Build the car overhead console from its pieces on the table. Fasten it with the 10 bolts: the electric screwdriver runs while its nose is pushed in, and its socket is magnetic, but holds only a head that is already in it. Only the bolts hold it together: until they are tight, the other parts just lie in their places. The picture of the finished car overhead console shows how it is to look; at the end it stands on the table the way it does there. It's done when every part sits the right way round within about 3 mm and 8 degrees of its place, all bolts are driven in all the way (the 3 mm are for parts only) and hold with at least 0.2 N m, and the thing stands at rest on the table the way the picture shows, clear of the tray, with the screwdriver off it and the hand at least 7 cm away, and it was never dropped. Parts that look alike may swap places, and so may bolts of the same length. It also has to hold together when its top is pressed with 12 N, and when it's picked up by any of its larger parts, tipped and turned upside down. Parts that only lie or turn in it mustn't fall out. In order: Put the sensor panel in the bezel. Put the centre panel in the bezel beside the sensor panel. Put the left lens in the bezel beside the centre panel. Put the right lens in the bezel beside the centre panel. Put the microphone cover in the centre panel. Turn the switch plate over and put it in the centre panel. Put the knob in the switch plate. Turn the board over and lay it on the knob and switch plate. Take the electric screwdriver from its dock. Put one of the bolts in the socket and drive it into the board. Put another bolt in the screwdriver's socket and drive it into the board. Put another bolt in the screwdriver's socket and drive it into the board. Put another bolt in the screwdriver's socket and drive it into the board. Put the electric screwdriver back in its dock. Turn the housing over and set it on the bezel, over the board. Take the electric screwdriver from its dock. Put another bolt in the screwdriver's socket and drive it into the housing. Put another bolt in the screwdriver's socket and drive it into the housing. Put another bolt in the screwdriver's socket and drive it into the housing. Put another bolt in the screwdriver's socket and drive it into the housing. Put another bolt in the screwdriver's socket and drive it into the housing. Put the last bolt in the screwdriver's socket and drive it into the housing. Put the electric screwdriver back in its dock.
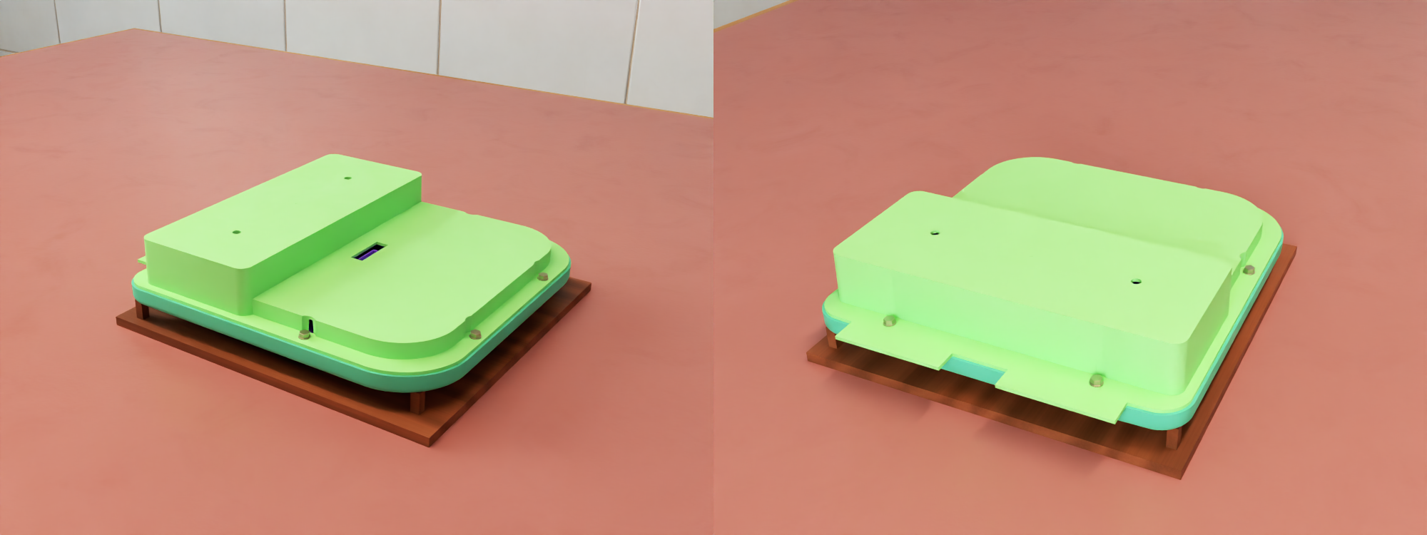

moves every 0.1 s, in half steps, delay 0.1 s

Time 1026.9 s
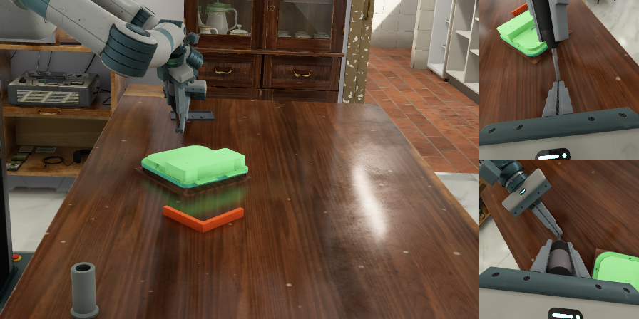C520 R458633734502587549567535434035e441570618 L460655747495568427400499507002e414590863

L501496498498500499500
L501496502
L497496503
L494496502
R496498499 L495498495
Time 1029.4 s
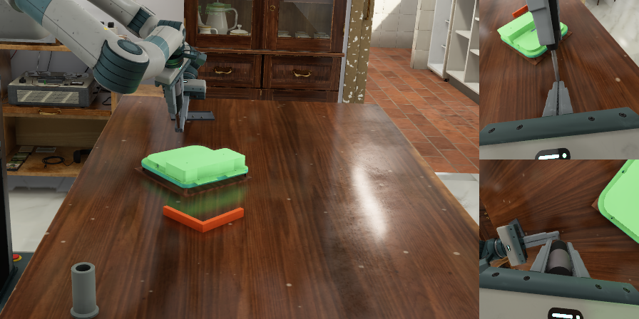C520 R458633735502587550463547420035e437579619 L459654747495568426400500507001e413590864

R498496499499494496500
R496496499
hold
hold
L498498501
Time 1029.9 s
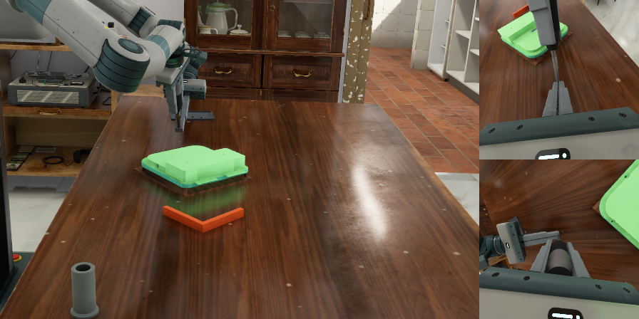C520 R458632735503587550468548418035e437578619 L460654747495568426400500507001e414590863

hold
hold
hold
hold
hold
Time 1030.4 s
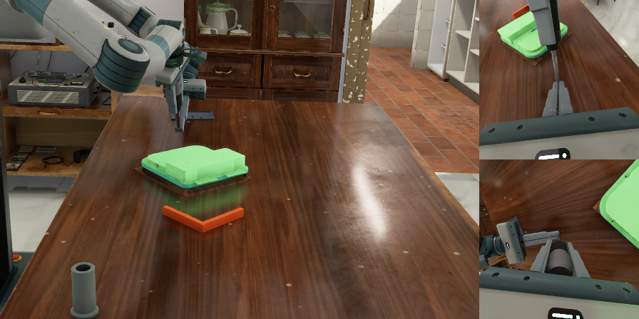C520 R458632735503587550468548418035e437578619 L459654747495568426400500507001e414590863

L498498501500498500514
L498498501500498500507
hold
L498500499
hold
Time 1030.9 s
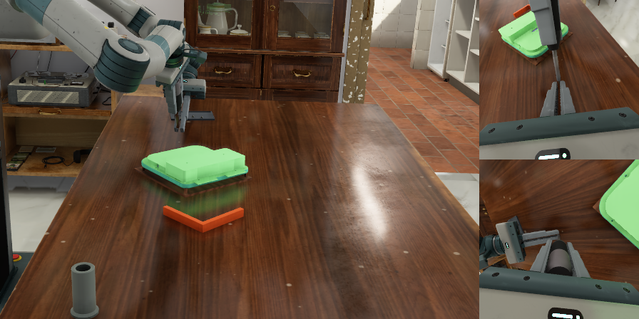C520 R458632735502587549468547418035e437578619 L460654747495568426400500506007e413590864

L498504501
L499506502
L497510505
L497510505
L498510507
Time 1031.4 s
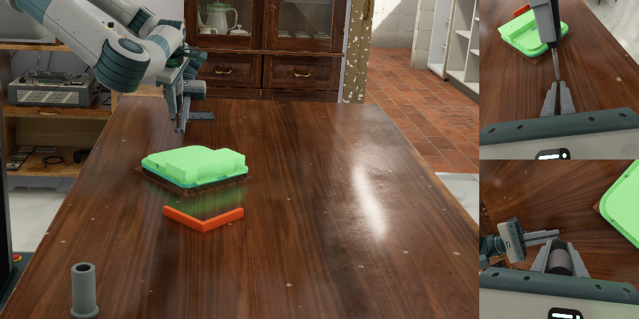C520 R458632735502587549468548418035e437578619 L460655747495568426400500506007e413590864

L500508506
hold
hold
L498500501
hold
hold
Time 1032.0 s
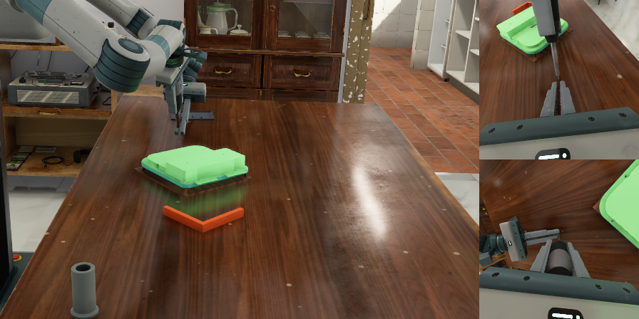C520 R458632735502587549468548418035e437578619 L460657748495567426400500506007e412591864

hold
hold
hold
hold
hold
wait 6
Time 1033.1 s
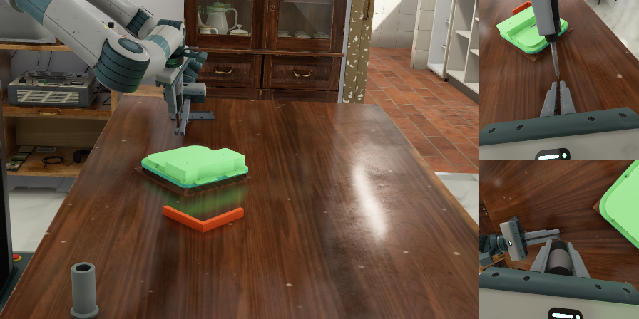C520 R458632735502587549468548418035e437578619 L460657748495568426400500506007e412591864

hold
hold
hold
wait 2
L498496501
R499484490 L498490515504502499500
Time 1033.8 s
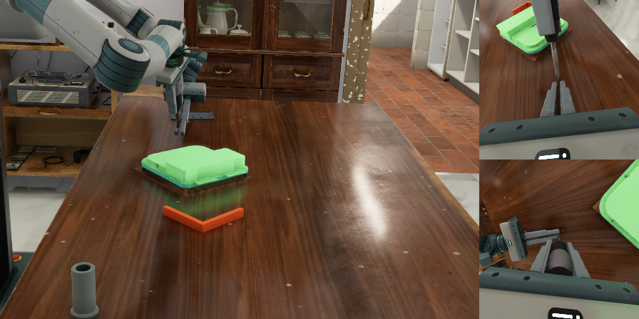C520 R458632735502587549468548418035e437578619 L460657748495568426400500506007e412591864

R502466477 L500482535506502498503
R516444454496500501500 L503482570519506495500e505452532
R533430431490500501500 L505488600533510491500
R551424413484500502500 L512494623544514488500
R560426404480500502500 L513500637550516486500
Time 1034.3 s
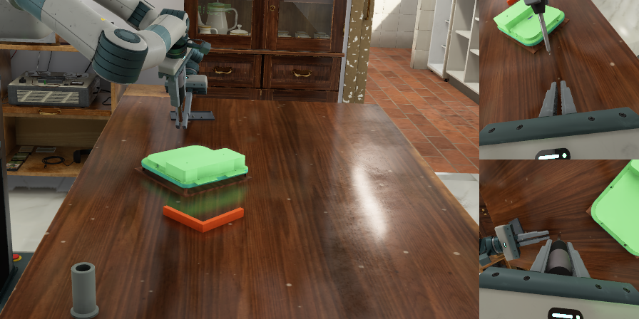C520 R461624727502588547468545417035e437573614 L460655760495576435401502510009e412585868

R567438398478500502500e509424475 L513500644553518487500
R570450393476500503500 L510500649554520487500
R571466389474500503500 L512496648555520489500
R571474389474500503500 L516494645555520489500
R574482386473500501500 L517492643556520491500e515450510
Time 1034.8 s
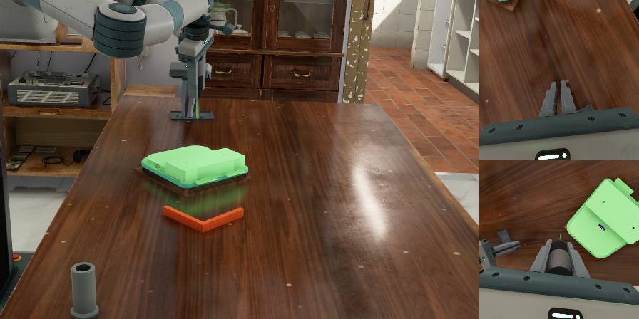C520 R476614706500595532468530410035e438558608 L463655790497595468403505524009e413572876

R576484387475500501500 L515492637554518491500
R578494385475500501500 L512500609542514494500
R575504381473500501500 L508512573528510496500
R569524383473500501500 L503518539
R562538387475500501500 L499516519508502500500
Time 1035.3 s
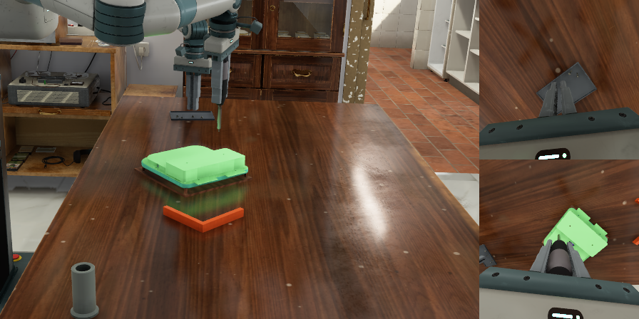C520 R492613682498599515468513406035e439551607 L466656813500600497406501535009e414564878

R551554407480500502500 L498510509
R538562429484500500500 L497504505502500499500
R523562456
R511554478e505516511 L497500503
R502538493
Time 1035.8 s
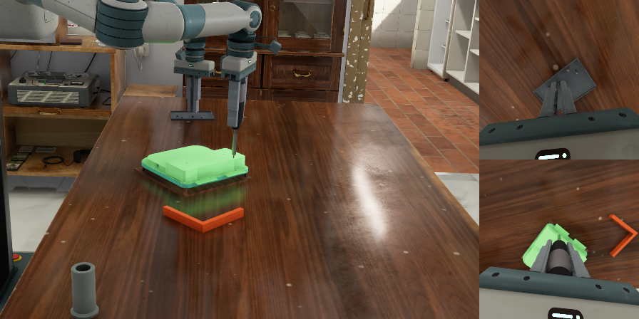C520 R502624666497600503468502405035e439553608 L466658815500600499407500536009e414565878

R500522500
hold
R501502502
R499498502
hold
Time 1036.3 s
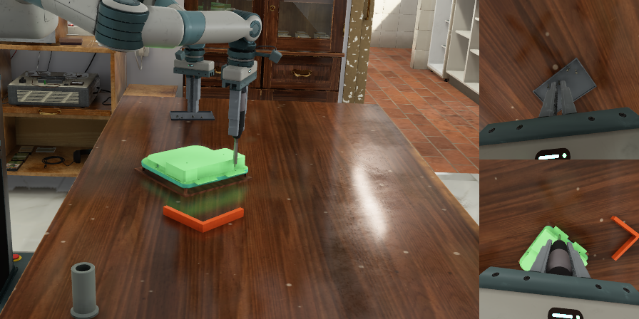C520 R502629666498600502468501405035e439554608 L466658815500600499407500536009e414565878

L498498501
hold
R498496501
hold
hold
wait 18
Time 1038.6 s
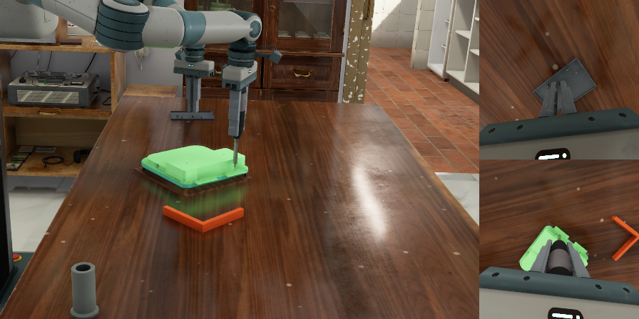C520 R502629666498600502468501405035e439554609 L466658815500600499407500536009e414565878

hold
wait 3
R499496502
R499498504
R500500506
R500502508
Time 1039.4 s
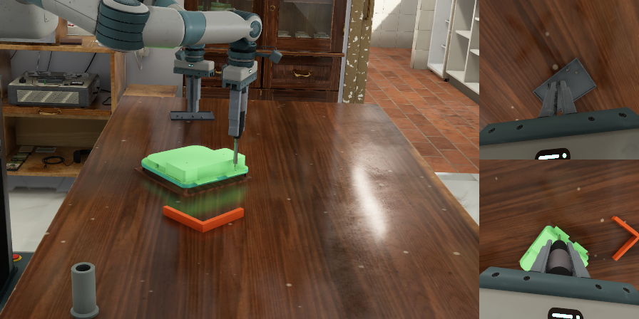C520 R502629667498600502468502405035e440555609 L466658815500600499407500536009e414565878

R502502508
R503502510
R502502508
R500502506
hold
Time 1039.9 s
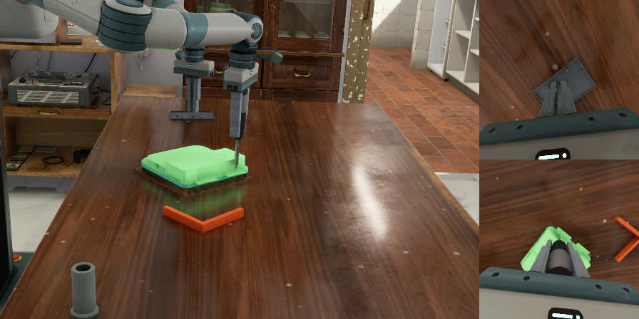C520 R503631668498600502468501405035e441555610 L466658815500600499407500536009e414565878

R497502503
hold
R496502501
hold
R496502499
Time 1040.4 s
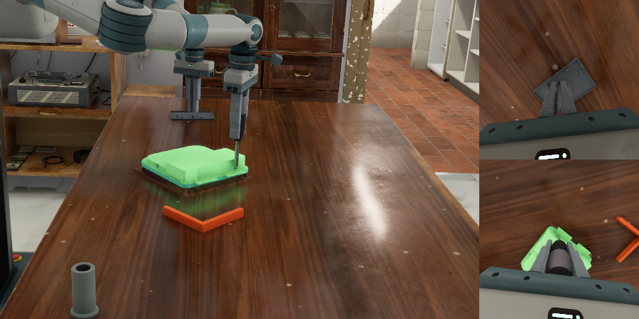C520 R503632669498600502468501405035e441556611 L466658815500600499407500536009e414565878

hold
R496502499
hold
R498500501
R498496501
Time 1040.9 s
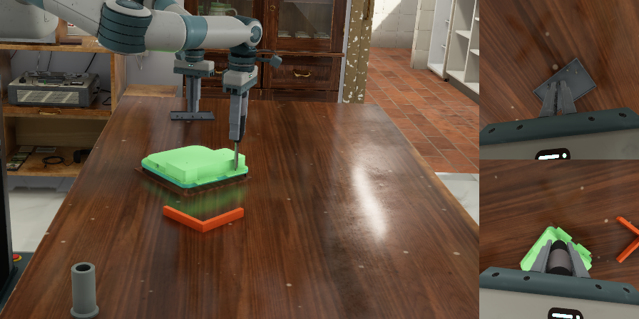C520 R503632668498600502468501405035e441556611 L466658815500600499407500536009e414565878

hold
hold
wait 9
R498498501
R498502501
R496508501
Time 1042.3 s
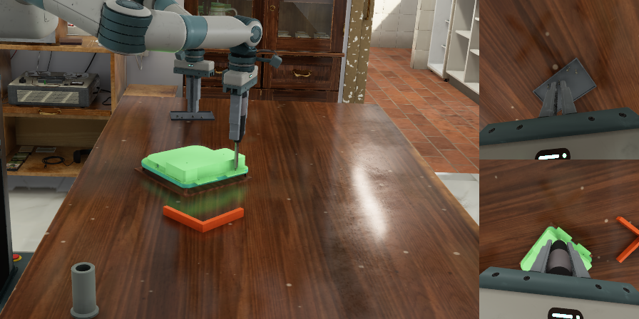C520 R503632669498600502468501405035e441556611 L466658815500600499407500536009e414565878

R496512501
hold
hold
R498504499
R498500499
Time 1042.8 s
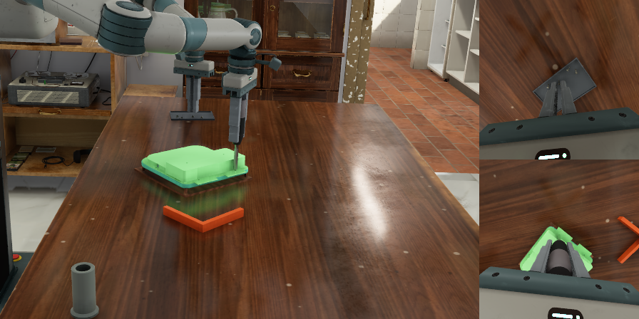C520 R503634669497600502468501405035e441557611 L466658815500600499407500536009e414565878

R498504499
R498506499
hold
R498506499
R498506499
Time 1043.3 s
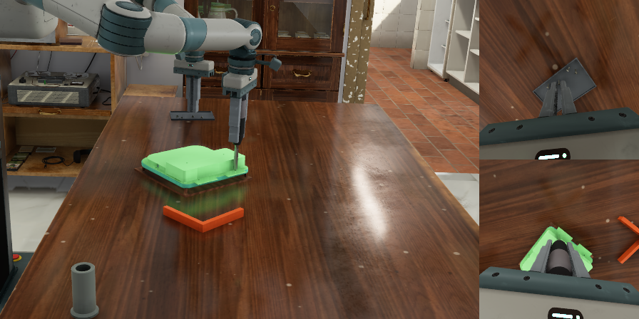C520 R503634669497600503468502405035e440557611 L466658815500600499407500536009e414565878

hold
R498506499
hold
R498508499
hold
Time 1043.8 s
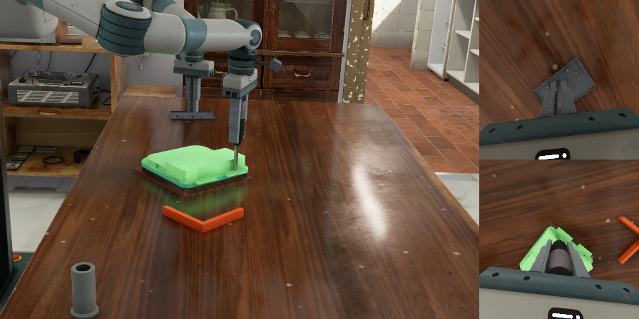C520 R503635669497600503468502405035e440558611 L466658815500600499407500536009e414565878

hold
hold
R498506499
hold
R498508499
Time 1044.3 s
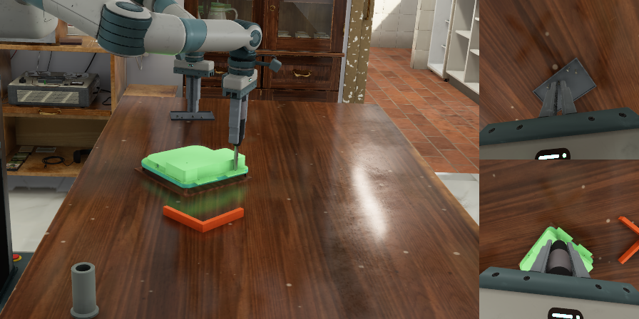C520 R503635669497600503468502405035e441558611 L466658815500600499407500536009e414565878

hold
hold
hold
hold
hold
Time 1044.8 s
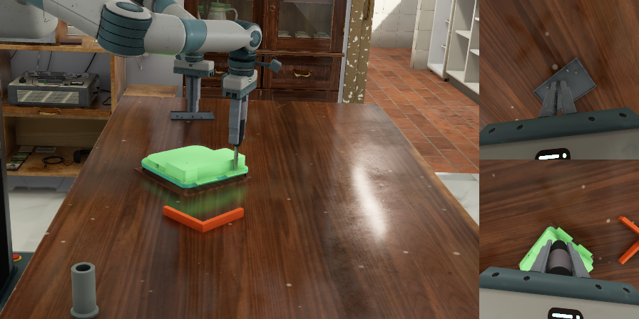C520 R503635669497600502468501405035e441558611 L466658815500600499407500536009e414565878

R498506499
R498508499
hold
hold
hold
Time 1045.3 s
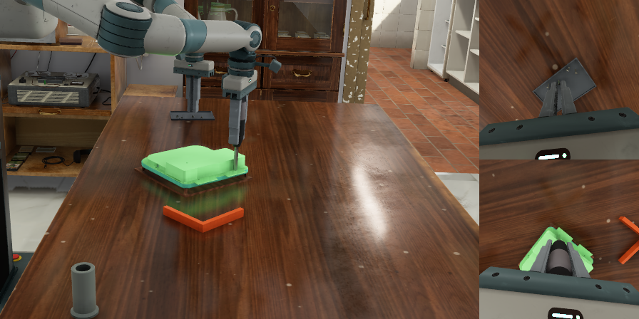C520 R503635669498600502468501405035e441558611 L466658815500600499407500536009e414565878

hold
hold
hold
R498508499
hold
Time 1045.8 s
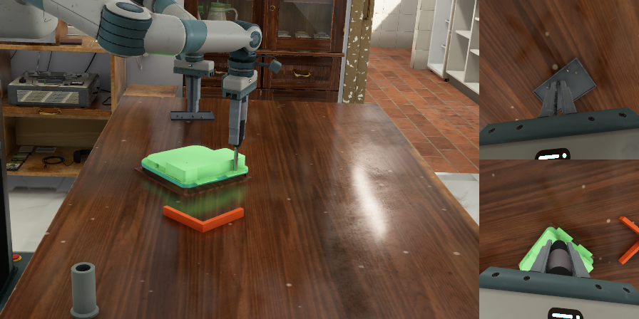C520 R503636669497600502468501405035e441558611 L466658815500600499407500536009e414565878

hold
hold
hold
hold
Re487564514
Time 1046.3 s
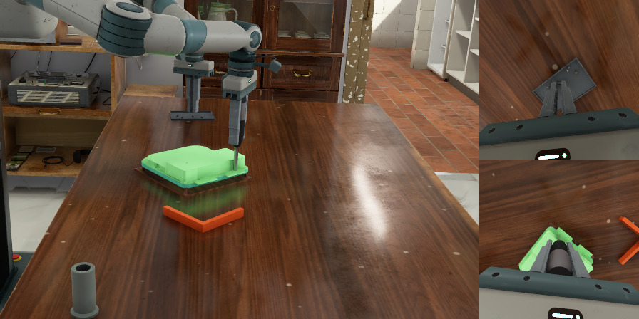C520 R503636669498600502468501405035e441558611 L466658815500600499407500536009e414565878

hold
hold
hold
hold
hold
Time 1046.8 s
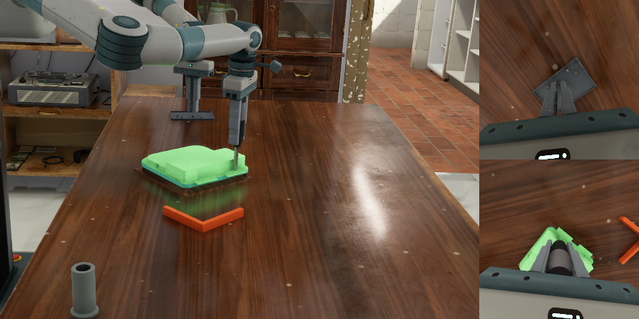C520 R503636669497600503468502405035e439565613 L466658815500600499407500536009e414564878

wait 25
R498504499 L498502499
R498500499 L498512499
R501496496502500501500 L498520499
R504496491510500507500 L500522500
R508500485516500514500 L500518500
R514502482524500518500 L500514500
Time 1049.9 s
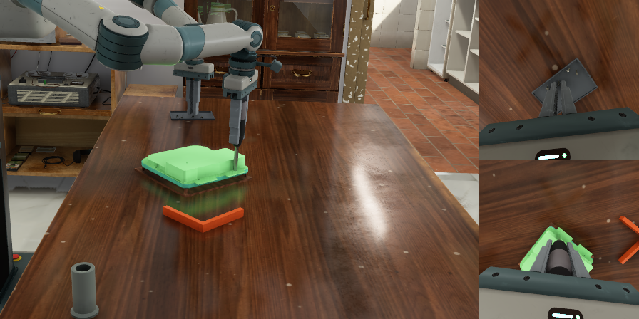C520 R503635668496600504468503405035e439565612 L466660815500600499407500536009e414566877

R515502479524500520500 L498510501
R515504479525500522500 L498506501
R515506479524500520500 L501504502
R514508482524500520500
R512508482524500518500 L500500500500500500497
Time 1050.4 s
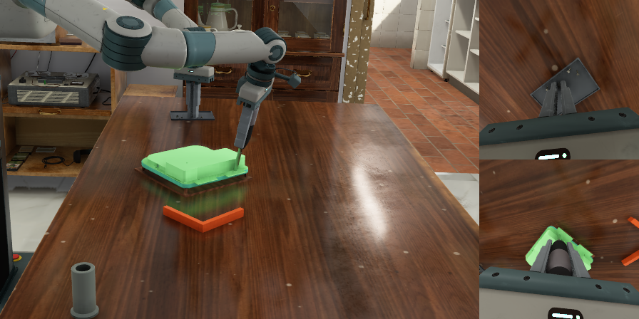C520 R506635665480595523466515407035e441566616 L466663815500600499407500536009e414567877

R510508485521500517500
R507506488516500512500
R504500491
R502486493
R504468493
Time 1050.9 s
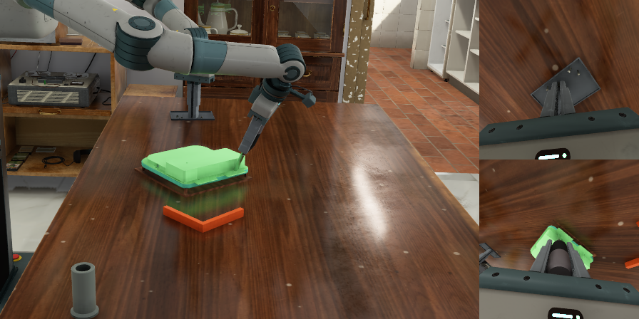C520 R509637662468587537464525410035e446567624 L466663815499600499407500536006e414567877

R500446500499500498500 L497494503
R488426518503500497500 L494486508
R468420542505502495500 L493482512
R447426565506502492500 L492490517
R433438581506502490500 L492500517
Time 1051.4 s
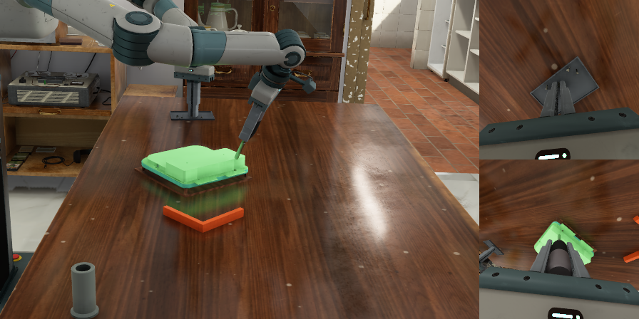C520 R508627663470588537464525410035e444563619 L466662816500600499407500536006e413566878

R426448593507502490500 L495510512
R426456600507502490500 L497512505500500500504
R427466601509504487500
R427476603507504488500
R426482606509504487500 L498500501
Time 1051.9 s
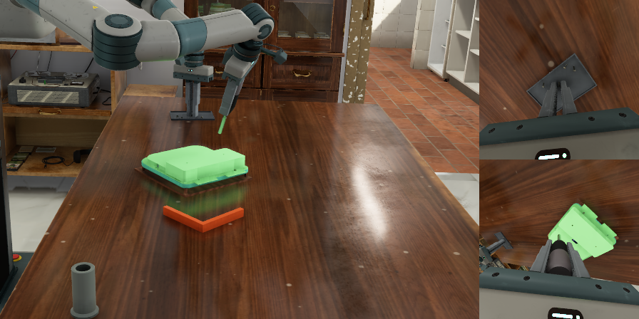C520 R494617681479589540465531412035e436564609 L465663818499600499407500536010e412566879

R426486608507502488500 L498494501502496499500
R426492606507502488500 L498484499500490500500
R426496606507502488500 L499476496500474500500
R425504604507504488500 L497478497500450500500
R425510604507504488500 L497486497500424500500
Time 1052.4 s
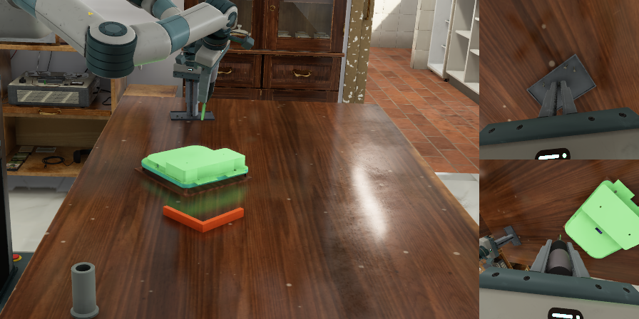C520 R479615703488589544466538414035e434568608 L465661818499600499405500531010e412566879

R425520602507502488500 L495492497500402500500
R428528599507502488500 L496494495500390500500
R431540594507502488500 L496494495500386500500
R439546586506502490500 L496494495500384500500e499516496
R452550572506502490500 L496496495500384500500
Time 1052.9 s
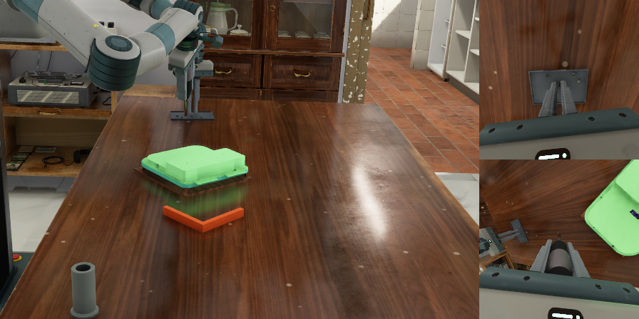C520 R464620724497588548468545417035e434577614 L465659817499600499406499466010e410569879

R468548555 L496496495500382500500
R482542540 L496496495500382500500
R492532525 L494496493500384500500
R498518515 L494494493500384500500
R500508506e502500508 L494496493501384502500
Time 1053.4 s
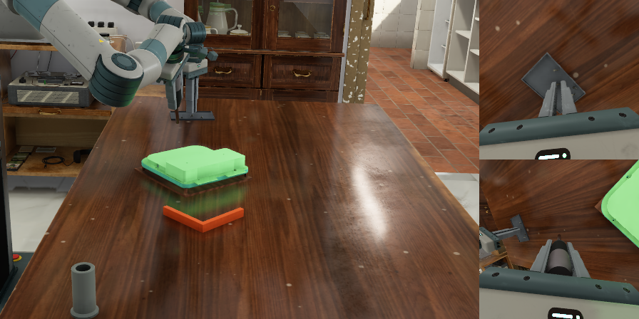C520 R458630736501586550469548418035e434587621 L464659816500600499463499407010e408572879

R499502504 L496494493500382500500
L495496495500382500500
L495496495502382499500
L495496495501386502500e498520492
L496496495501394502500
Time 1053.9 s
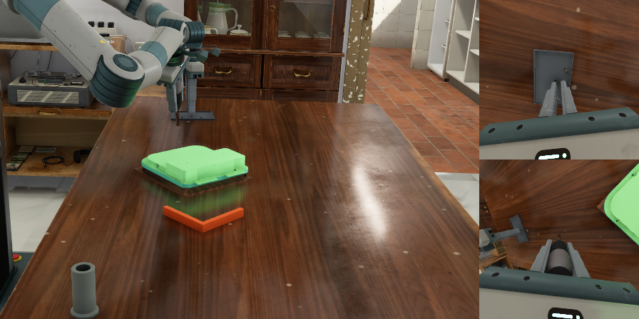C520 R458632737501586550469548418035e434588622 L463658815500600498545498411010e406577878

L499494496500408500500
L497496497500428500500
L497496497502450499500
hold
hold
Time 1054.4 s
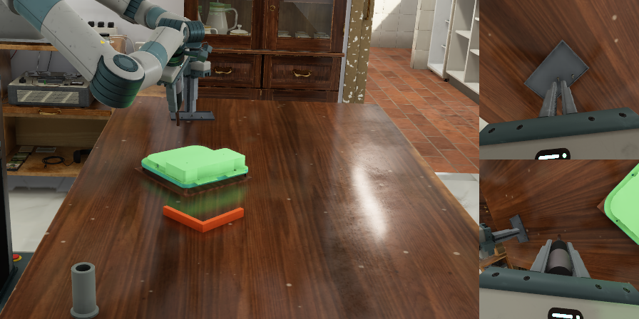C520 R458632737501586550469548418035e434588622 L463658815500600499589499454010e405580877

L499498498500498500500
hold
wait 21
L498506501
L496516501
L496522501
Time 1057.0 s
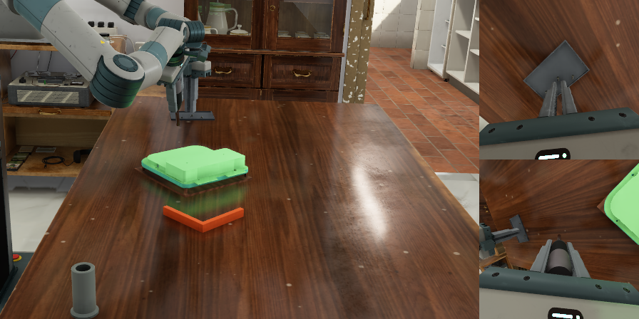C520 R458632737501586550469548418035e434588622 L463658814500600499591499458010e405581876

L498520501
L500516500
L500514500
L500510500
hold
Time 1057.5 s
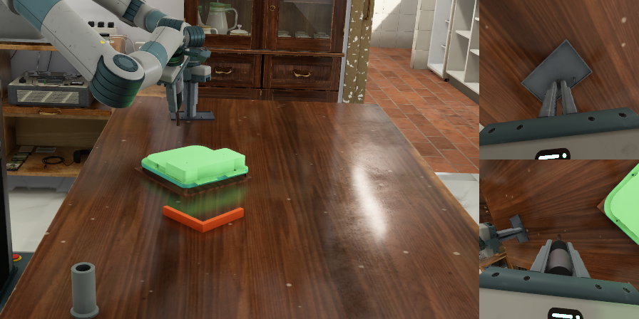C520 R458632737501586550469548418035e434588622 L463662815500600499591499458010e404583876

hold
L499500498500498500503
hold
L498500499500500500494
hold
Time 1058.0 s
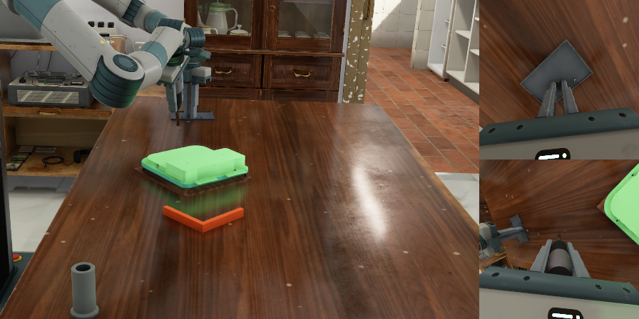C520 R458632737501586550469548418035e434588622 L464663815500600499591500458014e404583875

hold
hold
L498500499500500500497
hold
hold
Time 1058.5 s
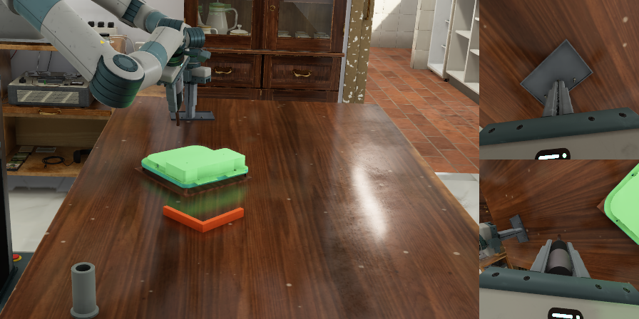C520 R458632737501586550469548418035e434588622 L463663815500600499591500458002e404583875

hold
L499498498500500500497
L498486499
L498468499498502499500
L498458484493522496500
L496460464486548494500
L495474437479576491500
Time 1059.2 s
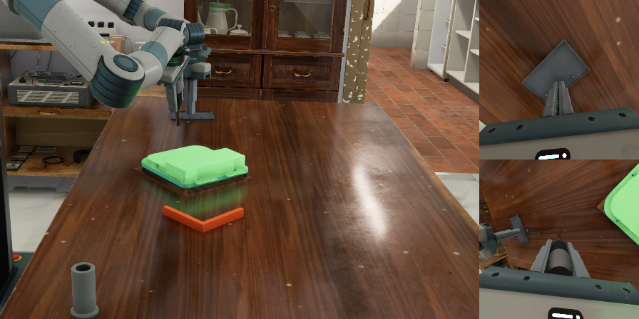C520 R458632737501586550469548418035e434588622 L464659813501600497588497453002e404581876

L494484421472594489500
L496492412469604486500e511494495
L494492410468608482500
L494494410469608478500
L494496412469606471500
